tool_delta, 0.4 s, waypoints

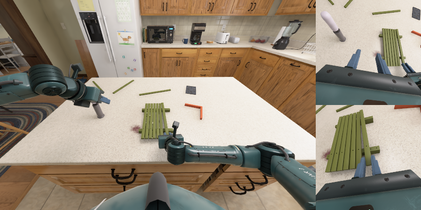R 53 489 347, -5 61 79, 100 0 7, 17. L -248 278 375, 11 77 63, 98 0 -17, 45. Base. Head 0 39. Camera 539, 0 63 78, 100 0 0

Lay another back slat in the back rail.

R494501504500500500492 B500500500 E499500
